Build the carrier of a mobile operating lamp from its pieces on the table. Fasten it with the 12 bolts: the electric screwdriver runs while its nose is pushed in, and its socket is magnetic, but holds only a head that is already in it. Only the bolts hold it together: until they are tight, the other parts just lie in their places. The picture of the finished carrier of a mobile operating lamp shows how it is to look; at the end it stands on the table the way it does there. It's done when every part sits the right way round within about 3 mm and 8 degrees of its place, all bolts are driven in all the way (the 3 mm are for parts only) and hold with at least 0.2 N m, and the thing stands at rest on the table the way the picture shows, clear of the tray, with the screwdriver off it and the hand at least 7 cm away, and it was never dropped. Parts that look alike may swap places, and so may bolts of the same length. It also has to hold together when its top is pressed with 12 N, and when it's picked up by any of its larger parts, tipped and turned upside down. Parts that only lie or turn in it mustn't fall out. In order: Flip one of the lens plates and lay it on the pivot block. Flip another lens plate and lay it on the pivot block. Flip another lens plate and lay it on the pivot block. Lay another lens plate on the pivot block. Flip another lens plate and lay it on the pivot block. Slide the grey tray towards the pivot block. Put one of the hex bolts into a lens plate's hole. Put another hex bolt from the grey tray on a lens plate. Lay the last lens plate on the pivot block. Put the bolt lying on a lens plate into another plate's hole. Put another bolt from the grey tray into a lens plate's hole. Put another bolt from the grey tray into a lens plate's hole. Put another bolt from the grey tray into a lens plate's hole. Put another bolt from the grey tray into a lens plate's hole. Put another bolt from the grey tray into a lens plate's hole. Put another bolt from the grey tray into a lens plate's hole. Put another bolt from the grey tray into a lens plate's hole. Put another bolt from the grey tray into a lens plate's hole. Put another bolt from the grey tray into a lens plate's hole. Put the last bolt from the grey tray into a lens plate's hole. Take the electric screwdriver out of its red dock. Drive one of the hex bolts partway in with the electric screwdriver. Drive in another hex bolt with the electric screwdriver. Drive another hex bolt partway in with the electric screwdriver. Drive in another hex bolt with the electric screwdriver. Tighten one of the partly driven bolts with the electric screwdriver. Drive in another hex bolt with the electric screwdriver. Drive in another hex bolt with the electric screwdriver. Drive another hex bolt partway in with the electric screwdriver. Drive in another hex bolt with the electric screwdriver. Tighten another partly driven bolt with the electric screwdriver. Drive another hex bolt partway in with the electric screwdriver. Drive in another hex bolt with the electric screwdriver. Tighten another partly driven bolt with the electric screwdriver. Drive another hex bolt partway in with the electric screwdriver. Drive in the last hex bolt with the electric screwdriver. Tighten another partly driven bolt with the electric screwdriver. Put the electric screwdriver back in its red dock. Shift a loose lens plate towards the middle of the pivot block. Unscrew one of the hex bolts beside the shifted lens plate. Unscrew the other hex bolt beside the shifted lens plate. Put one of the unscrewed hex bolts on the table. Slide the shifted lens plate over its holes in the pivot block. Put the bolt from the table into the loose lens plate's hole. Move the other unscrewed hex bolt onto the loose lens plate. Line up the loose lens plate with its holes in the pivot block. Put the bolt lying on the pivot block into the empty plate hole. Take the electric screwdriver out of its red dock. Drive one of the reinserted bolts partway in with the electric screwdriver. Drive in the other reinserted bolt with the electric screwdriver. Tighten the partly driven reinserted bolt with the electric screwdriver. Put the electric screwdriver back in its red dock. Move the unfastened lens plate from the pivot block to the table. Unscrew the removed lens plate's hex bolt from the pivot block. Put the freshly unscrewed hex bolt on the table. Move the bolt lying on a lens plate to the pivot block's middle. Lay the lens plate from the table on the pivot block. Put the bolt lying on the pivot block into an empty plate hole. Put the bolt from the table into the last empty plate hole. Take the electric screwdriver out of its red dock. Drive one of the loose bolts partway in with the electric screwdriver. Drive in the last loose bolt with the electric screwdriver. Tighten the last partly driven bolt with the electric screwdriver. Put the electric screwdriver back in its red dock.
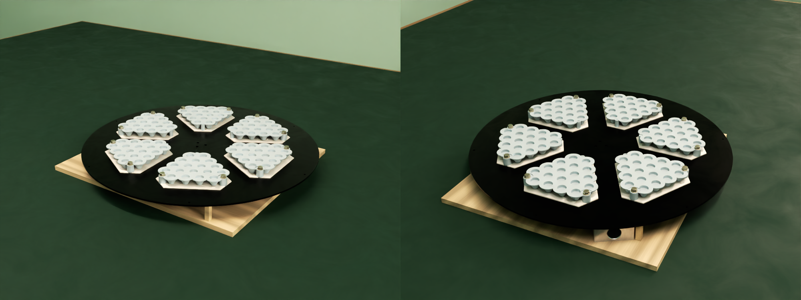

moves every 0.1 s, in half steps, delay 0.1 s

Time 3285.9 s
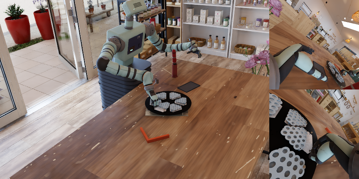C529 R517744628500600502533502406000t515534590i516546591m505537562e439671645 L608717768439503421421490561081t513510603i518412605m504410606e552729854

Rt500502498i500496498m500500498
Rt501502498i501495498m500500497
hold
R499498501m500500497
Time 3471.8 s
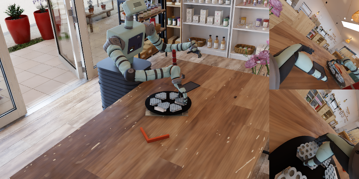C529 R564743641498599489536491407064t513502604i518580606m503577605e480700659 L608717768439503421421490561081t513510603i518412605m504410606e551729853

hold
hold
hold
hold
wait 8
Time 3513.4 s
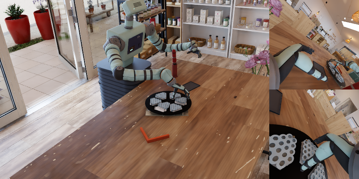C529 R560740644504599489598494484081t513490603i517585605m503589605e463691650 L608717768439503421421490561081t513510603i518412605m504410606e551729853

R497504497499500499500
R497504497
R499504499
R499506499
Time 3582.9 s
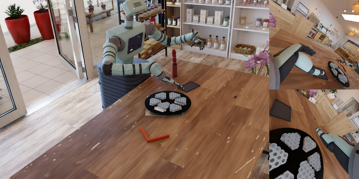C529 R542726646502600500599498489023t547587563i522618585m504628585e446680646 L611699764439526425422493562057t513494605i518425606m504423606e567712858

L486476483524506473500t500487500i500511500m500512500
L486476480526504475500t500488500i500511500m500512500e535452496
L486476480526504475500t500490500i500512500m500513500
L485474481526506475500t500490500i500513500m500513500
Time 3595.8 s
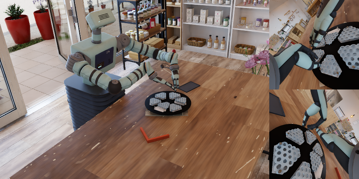C529 R533731653510599489590486459023t547587563i522618585m504628585e455695613 L556728660502600492486508599010t513472605i518449605m503450605e531705756

R493510501 L497506500
R491518503 L499512501
R491522503 L499518501
R490526504 L497522500
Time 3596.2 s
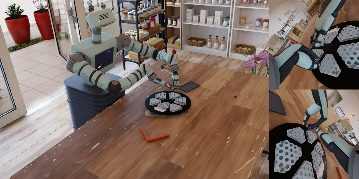C529 R532735654510599489590486459023t547587563i522618585m504628585e454697613 L556731660502600492486508599010t513472605i518449605m503450605e530707756

R490530504 L497522500
R491530503 L496520499e490520493
R490530504500498500500 L496516499
R491528503 L496512501
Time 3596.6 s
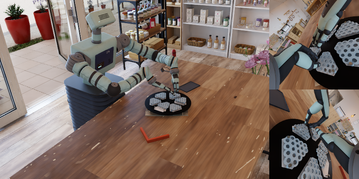C529 R530742654510599489590486459023t547587563i522618585m504628585e453701614 L555736660502600492486508599010t513472605i518449605m503450605e528710756

R491524503 L496506501
R491516503
R494508503 L497498500
hold
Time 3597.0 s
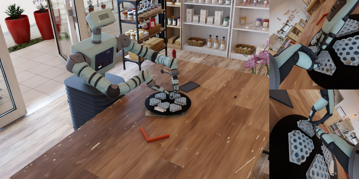C529 R529747655510599489591486460023t547587563i522618585m504628585e452703614 L555738661502600492486508599010t513472605i518449605m503450605e528711756

R497498500
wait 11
R497498500
R499502499
R499504496
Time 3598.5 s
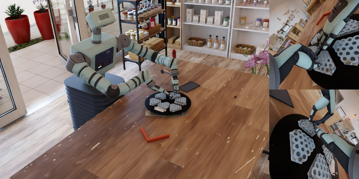C529 R529748655510599489591486460023t547587563i522618585m504628585e451704614 L555738661502600492486508599010t513472605i518449605m503450605e528711756

R499504496
R499504496
R499504496
R497504497
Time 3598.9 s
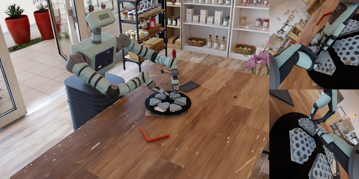C529 R530750654510599489591486460023t547587563i522618585m504628585e451704614 L555738660502600492486508599010t513472605i518449605m503450605e528711756

hold
R497498500
Re504492501
hold
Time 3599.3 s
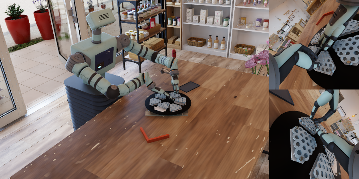C529 R529751654510599489591486460023t547587563i522618585m504628585e451704614 L555738661502600492486508599010t513472605i518449605m503450605e528711756

hold
hold
hold
L497500500
L497502500
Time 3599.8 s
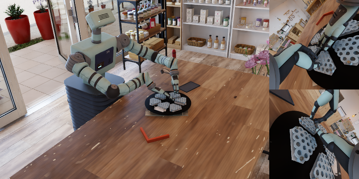C529 R530750654510599489591486460023t547587563i522618585m504628585e451703614 L555738660502600492486508599010t513472605i518449605m503450605e527711756

L497504500
L497506500
L499506501
L499506501
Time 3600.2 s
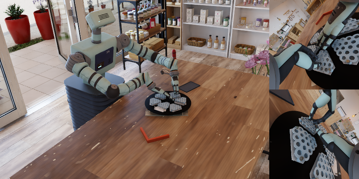C529 R530750654510599489591486460023t547587563i522618585m504628585e451703614 L555740661502600492486508599010t513472605i518449605m503450605e527712756

L497506500
L497496500
hold
hold
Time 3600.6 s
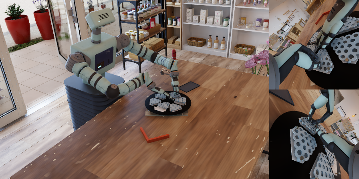C529 R529750654510599489591486460023t547587563i522618585m504628585e451703614 L555741661502600493486508599009t512472605i518449605m503450605e527712756

hold
hold
hold
hold
L496498499
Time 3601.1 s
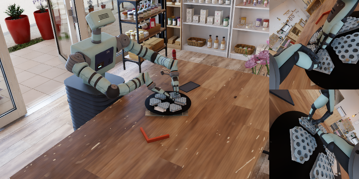C529 R530750654510599489591486460023t547587563i522618585m504628585e451703614 L555741661502600492486508599010t512472605i518449605m503450605e527712756

L496502499
L497508500
L497514500
L497518500
L499520499
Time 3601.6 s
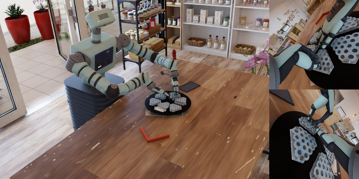C529 R529750654510599488591486460023t547587563i522618585m504628585e451703614 L555741661502600492486508599009t511471604i518449605m503450605e526712756

Lt502502500
L500522497t502502501
L500522497500502500500
L499522499t502502501
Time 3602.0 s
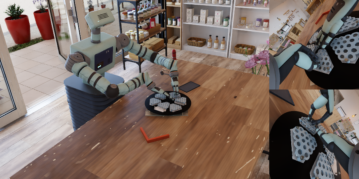C529 R529750654510599488591486460023t547587563i522618585m504628585e451703614 L555741661502600493486508599009t512471604i518449605m503450605e527712756

hold
Lt503503502
Lt503504502
hold
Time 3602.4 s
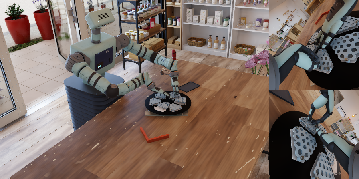C529 R529750654510599488591486460023t547587563i522618585m504628585e451703614 L555741661502600493487508599008t512471604i518449605m503450605e527712756

Lt503504502
L497520497
Lt503505502
hold
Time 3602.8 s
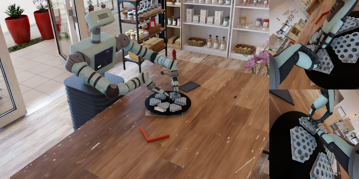C529 R529750654510599489591486460023t547587563i522618585m504628585e451703614 L555741661502600493487507599009t512471604i518449605m503450605e527712756

hold
hold
hold
Lt504505502
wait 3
Lt504506501e518466516
hold
L499524501t505505501
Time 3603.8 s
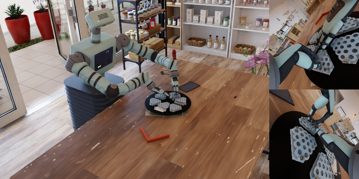C529 R529750654510599488591486460023t547587563i522618585m504628585e451703614 L555741661503600493487507599010t512472605i518449605m503450605e530706757

hold
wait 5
Lt504506502
hold
hold
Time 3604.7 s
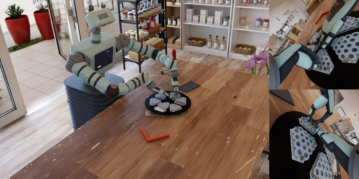C529 R529750654510599488591486460023t547587563i522618585m504628585e451703614 L555741661502600493487508599009t513471604i518449605m503450605e530706758

Lt505507502
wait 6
Lt504508501
hold
hold
hold
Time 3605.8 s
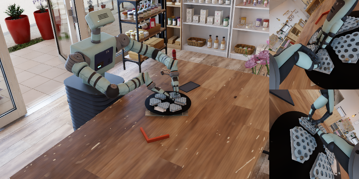C529 R529750654510599488591486460023t547587563i522618585m504628585e451703614 L555741661502600493487508599010t513472604i518449605m503450605e530706758

hold
Lt504507503
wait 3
Lt504508502
hold
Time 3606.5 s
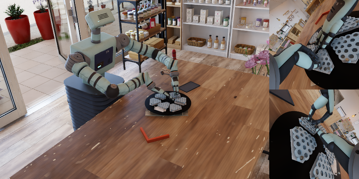C529 R529750654510599488591486460023t547587563i522618585m504628585e451703614 L555741661502600493487508599009t513472605i518449605m503450605e530706758

hold
hold
hold
Lt504509502
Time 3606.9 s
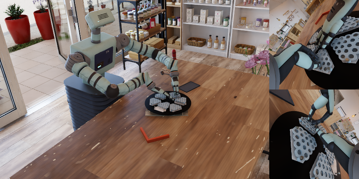C529 R529750654510599488591486460023t547587563i522618585m504628585e451703614 L555741661502600493487508599009t513472605i518449605m503450605e530706758

hold
hold
hold
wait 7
Lt504509501
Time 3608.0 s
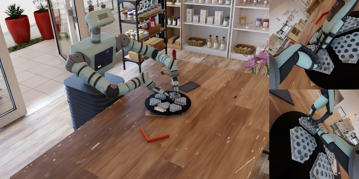C529 R529750654510599488591486460023t547587563i522618585m504628585e451703614 L555741661502600493487508599010t513472604i518449605m503450605e530706758

hold
hold
hold
hold
Lt504509503
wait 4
R501500499500504500500
R503500500501506499500
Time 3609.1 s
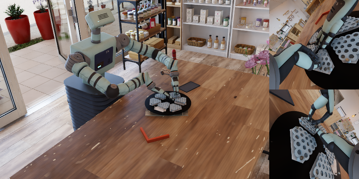C529 R529750654510599488590486459023t547587563i522618585m504628585e451704615 L555741661502600493487508599010t513472604i518449605m503450605e530706758

R503502503501508499500
R503502506501510499500
R503500506503512500500
R506498506503512500500
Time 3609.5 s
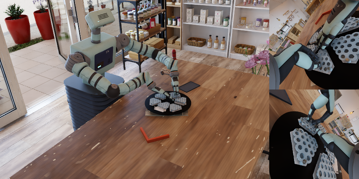C529 R530751655510599489587486452023t547587563i522618585m504628585e452705618 L555741661502600493487508599010t513472604i518449605m503450605e530706758

R506498506501510499500
R506498506501510499500 Lt504509502
R506500506501512499500
R503500506500510500500
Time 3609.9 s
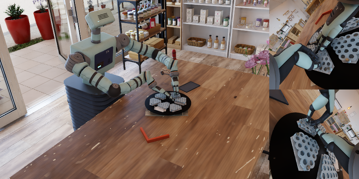C529 R532751657510599490582486445023t547587563i522618585m504628585e454706622 L555741661502600493487508599010t513472604i518449605m503450605e530706758

R503498503500506500500
R504498501501504499500
Lt504508502
hold
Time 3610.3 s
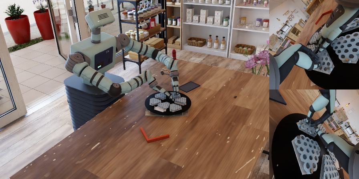C529 R532751658510599490580486442023t547587563i522618585m504628585e454706623 L555741661502600493487508599010t513472604i518449605m503450605e530706758

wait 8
R501500499 Lt505508502
R503500497
R503498497
R503498497
